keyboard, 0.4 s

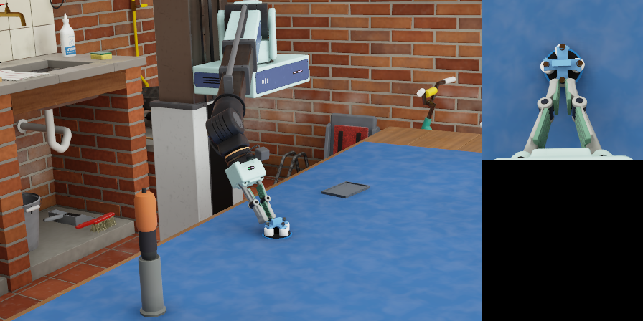R 31 582 1744, 37 84 -40, -78 5 -62, 8. Base. Camera 1379, -1 25 97, 100 4 0

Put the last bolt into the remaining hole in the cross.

> l1 z15
